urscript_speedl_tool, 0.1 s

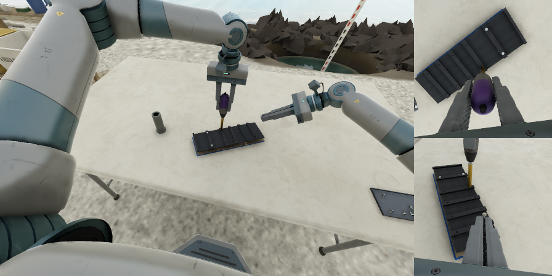R 246 469 504, -80 57 18, 23 0 97, 2. L 66 403 497, -1 100 2, -97 -1 22, 33. Base. Head 14 50. Camera 1331, 0 77 64, 100 0 0

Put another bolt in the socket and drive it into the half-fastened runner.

speedl(in_tool([0.000, 0.000, 0.000, 0.00, 0.00, 0.00]), a=5) # right
rq_move(255) # right
speedl(in_tool([0.000, 0.000, 0.000, 0.00, 0.00, 0.00]), a=5) # left
rq_move(255) # left
set_base([0.000, 0.000, 0.00])
set_head([0.00, 0.00])
